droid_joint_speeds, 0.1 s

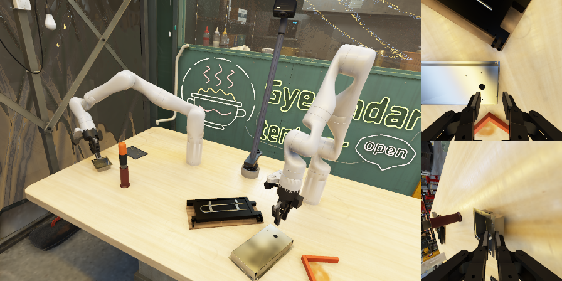R joints -69 68 1 54 -29 93 54, 375 -749 819, 26 63 -73, -28 -67 -68, 10. L joints 6 25 -13 121 9 36 88, 397 231 866, 0 0 -100, -92 39 0, 38. Camera 1173 251 1484, -83 -36 -42, -43 90 8

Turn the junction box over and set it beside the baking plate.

[0.04, -0.11, -0.01, 0.11, 0.01, -0.01, -0.01, 0.89, 0.00, 0.00, 0.00, 0.00, 0.00, 0.00, 0.00, 0.55]
